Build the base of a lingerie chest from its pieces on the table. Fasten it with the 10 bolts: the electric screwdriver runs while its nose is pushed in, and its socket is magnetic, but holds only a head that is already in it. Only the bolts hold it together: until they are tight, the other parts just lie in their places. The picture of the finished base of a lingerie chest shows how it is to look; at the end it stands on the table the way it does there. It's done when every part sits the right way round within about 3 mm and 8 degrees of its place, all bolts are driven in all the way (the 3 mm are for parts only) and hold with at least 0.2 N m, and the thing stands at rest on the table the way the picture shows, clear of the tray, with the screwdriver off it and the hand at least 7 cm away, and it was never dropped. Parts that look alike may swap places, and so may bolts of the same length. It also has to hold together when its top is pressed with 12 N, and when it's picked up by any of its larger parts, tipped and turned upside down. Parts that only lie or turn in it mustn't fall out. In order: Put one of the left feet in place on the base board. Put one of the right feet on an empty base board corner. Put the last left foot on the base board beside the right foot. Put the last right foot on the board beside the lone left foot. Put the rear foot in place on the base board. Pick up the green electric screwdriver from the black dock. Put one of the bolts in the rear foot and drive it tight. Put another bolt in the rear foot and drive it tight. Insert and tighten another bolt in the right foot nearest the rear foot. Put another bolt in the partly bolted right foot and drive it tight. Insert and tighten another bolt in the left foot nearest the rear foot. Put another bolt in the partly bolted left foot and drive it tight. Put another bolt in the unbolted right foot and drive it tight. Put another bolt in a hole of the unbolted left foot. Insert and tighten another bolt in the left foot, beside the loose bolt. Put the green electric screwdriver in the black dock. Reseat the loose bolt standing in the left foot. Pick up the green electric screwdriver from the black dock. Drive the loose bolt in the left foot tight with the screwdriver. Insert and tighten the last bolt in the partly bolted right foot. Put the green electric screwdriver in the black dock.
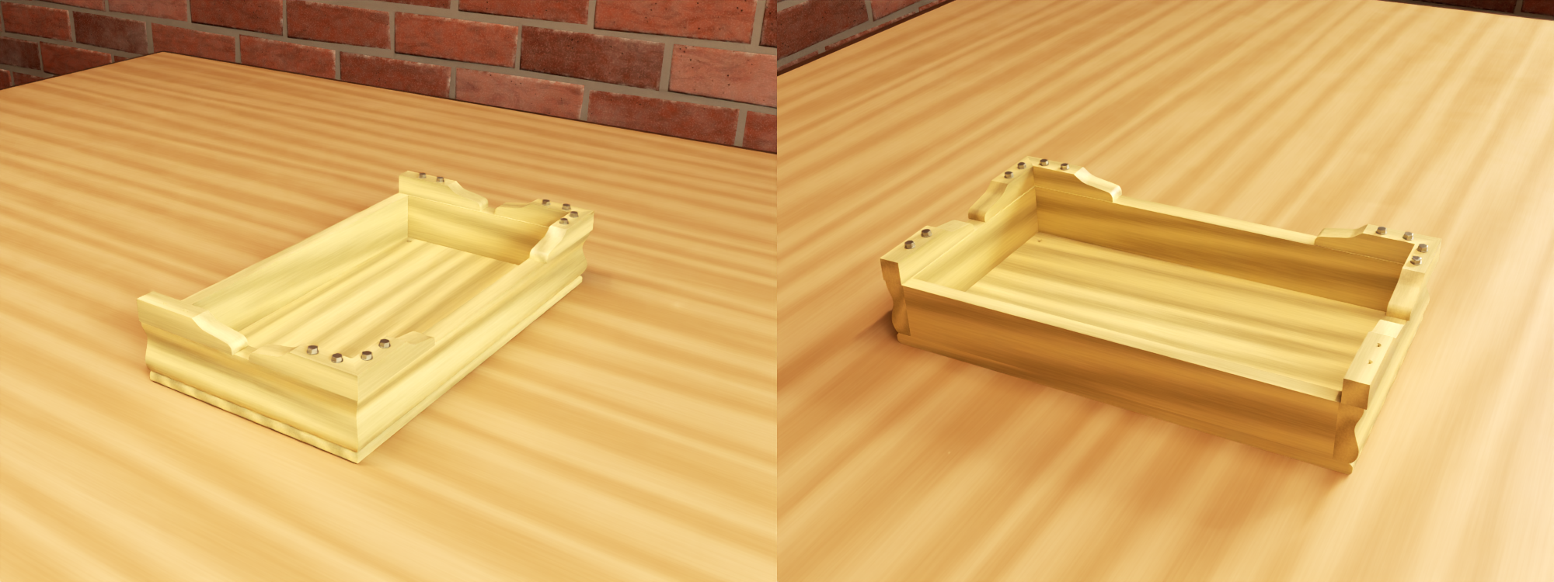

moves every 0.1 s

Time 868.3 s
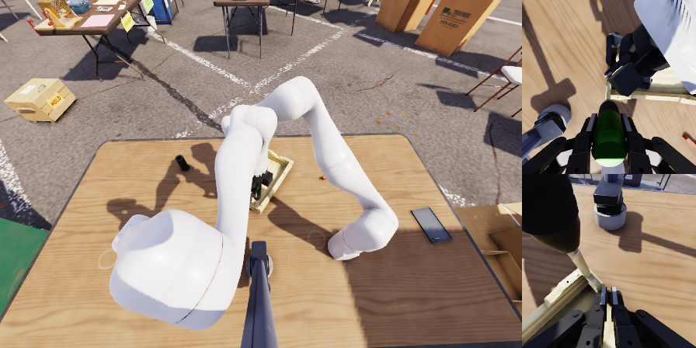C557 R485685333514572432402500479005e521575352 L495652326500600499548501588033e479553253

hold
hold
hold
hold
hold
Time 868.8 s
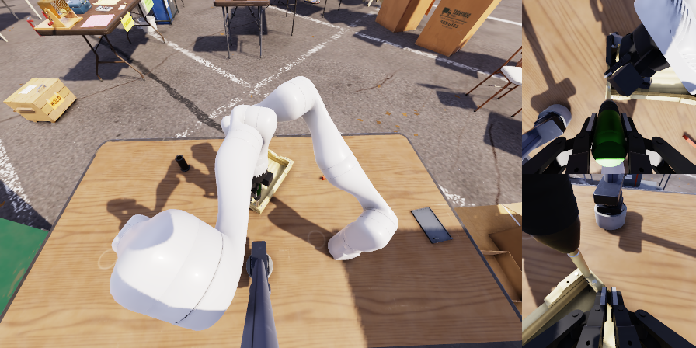C557 R485685333514572432402500479005e521575352 L495652326500600499548501588033e479553253

hold
hold
hold
hold
hold
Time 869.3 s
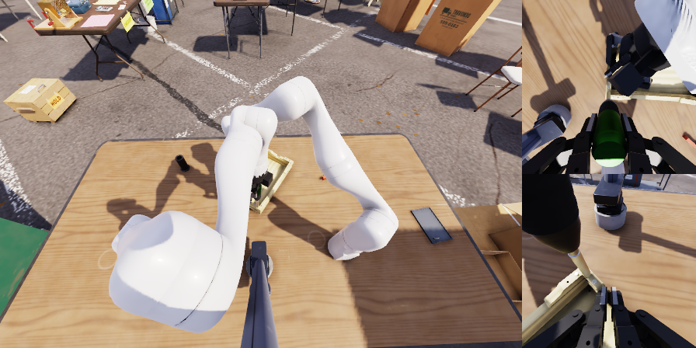C557 R485685333514572432402500479005e521575352 L495652326500600499548500588033e479553252

hold
hold
hold
hold
hold
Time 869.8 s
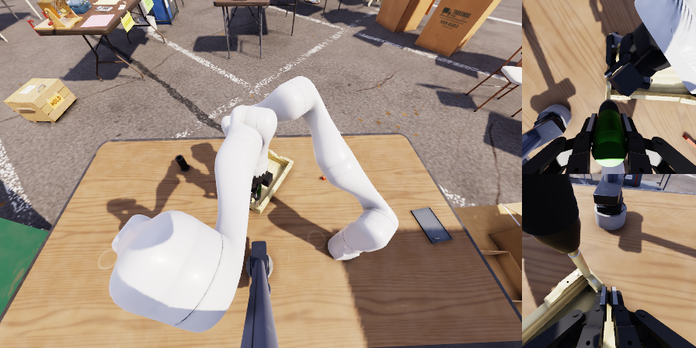C557 R485685333514572432402500479005e521575352 L495653326500600499548500588033e479553252

hold
hold
hold
hold
hold
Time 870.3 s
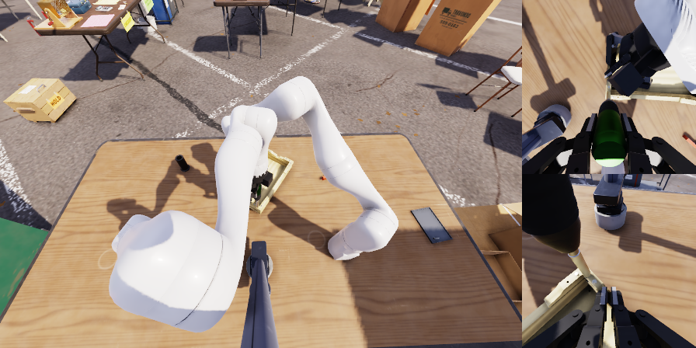C557 R485685333514572432402500479005e521575352 L495653326500600499548500588033e479553252

hold
L500503500
hold
hold
hold
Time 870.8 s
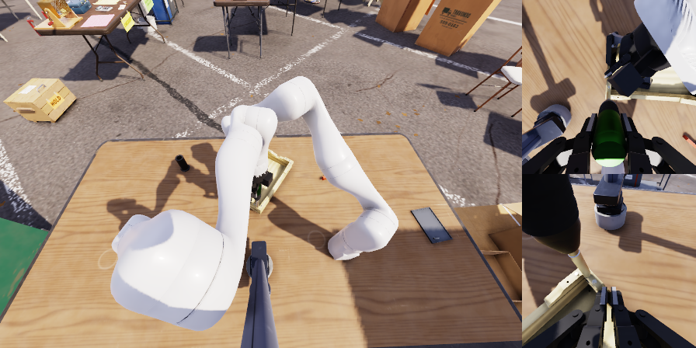C557 R485685333514572432402500479005e521575352 L495653326500600499548501588033e479553253

L500503499
L500504499
hold
hold
hold
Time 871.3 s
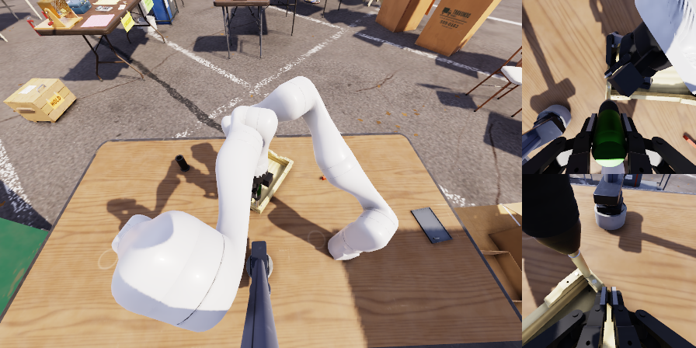C557 R485685333514572432402500479005e521575352 L495653326500600499548501588033e479553252

hold
L500503500
hold
hold
L500503499
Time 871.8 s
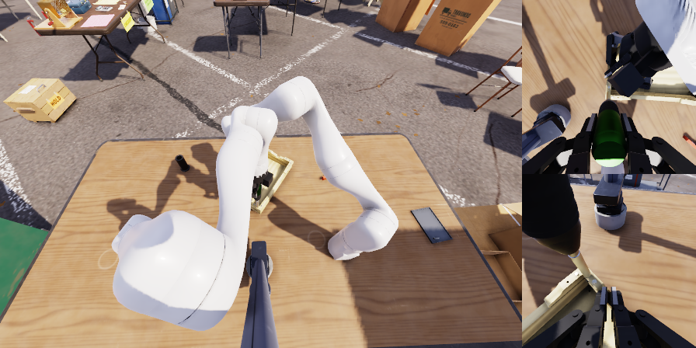C557 R485685333514572432402500479005e521575352 L495653326500600499548501588033e479554253

hold
L500504499
hold
hold
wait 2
L500504500
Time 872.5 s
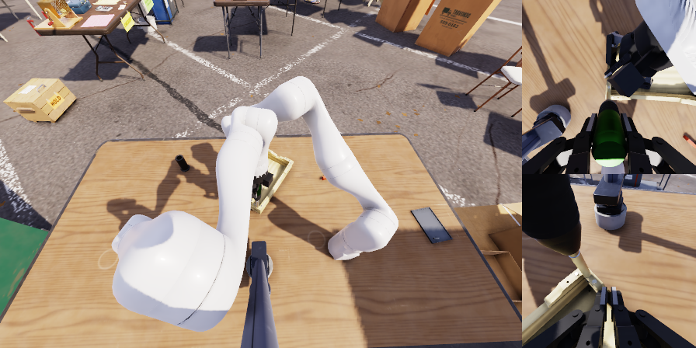C557 R485685333514572432402500479005e521575352 L495653326500600499548501588033e479554252

hold
hold
hold
L499504499
hold
hold
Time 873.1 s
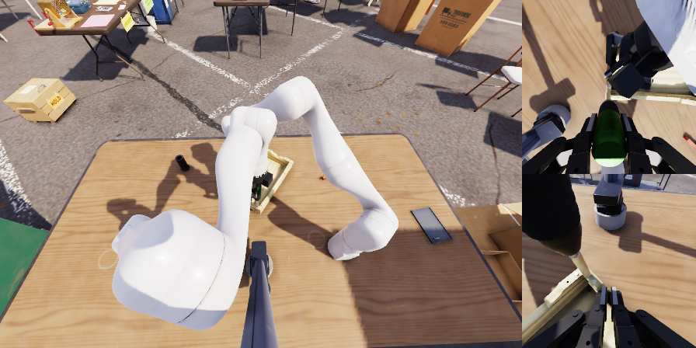C557 R485685333514572432402500479005e521575352 L495653326500600499548501588033e479553253

L500504499
L500505500
hold
hold
L500505499
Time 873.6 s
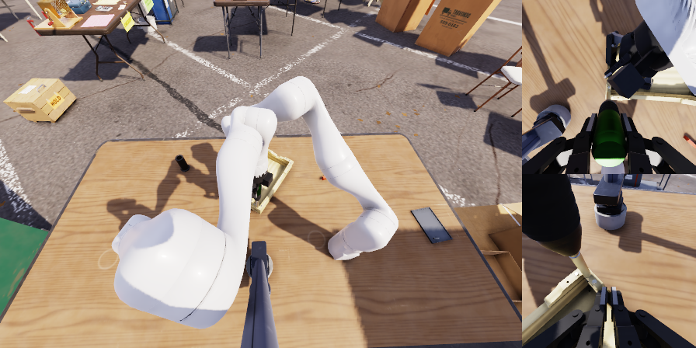C557 R485685333514572432402500479005e520575352 L495653326500600499548501588033e479554253

hold
hold
hold
hold
hold
L500506499
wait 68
L500505499
L500502499
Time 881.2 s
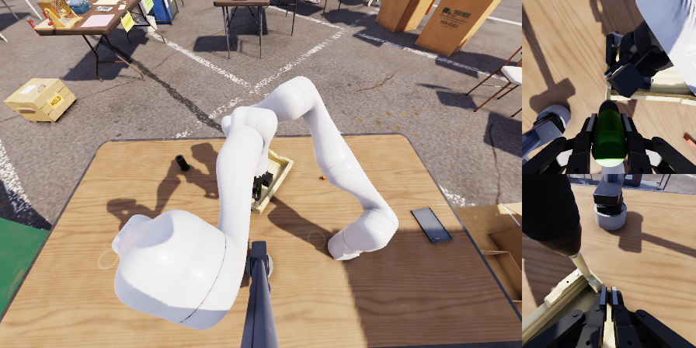C557 R485685333514572432402500479005e521575352 L495653326500600499548501588033e479554253

L500499499
L500496499
L499494500
L499491500
L500488500
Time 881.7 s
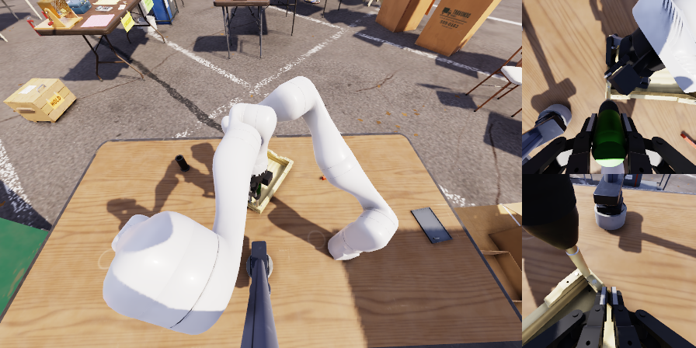C557 R485685333514572432402500479005e521575352 L495650326500600500548500588033e478553252

L501490499
L500489500
L499484500
R500502499 L496478499500502500500
R500499499 L490475497500506500500
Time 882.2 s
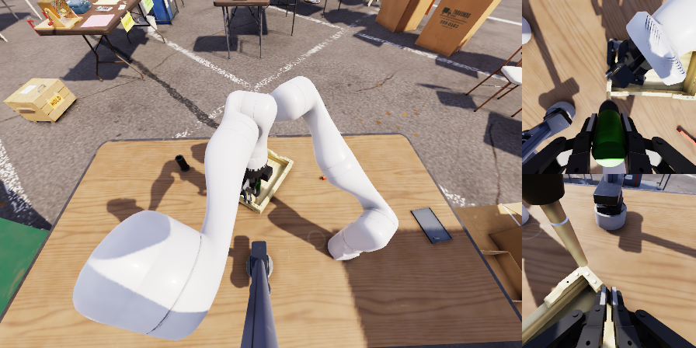C557 R485685333514572432402500479005e520575352 L495643326500600500549500587033e474550251

R500495499 L482475495500512500500
R500492500 L477479493500519500500
R500489503 L473482492500523500500
R502485505 L472485491500525500500e450476501
R508480506500500500507 L471488492500526500500
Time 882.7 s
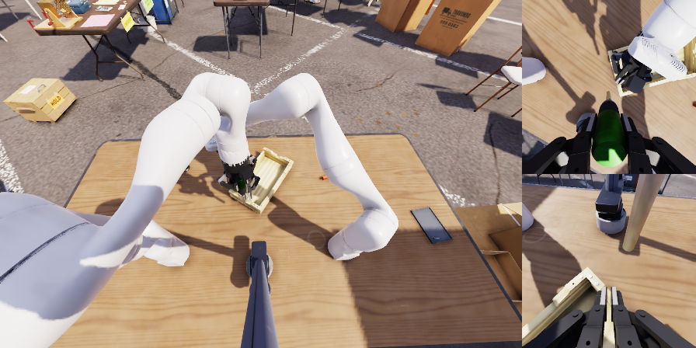C557 R486680334514572432402500479005e522572351 L481632322501600500578499562033e453539251

R520479505500501499500 L469491493501526501500
R533483504501502498500 L468493497501525500500
R544489502503504497500 L468496501500525500500
R548493501505506496500 L468499506500525501500
R551496500506509494500 L469502510500525501500e467491515
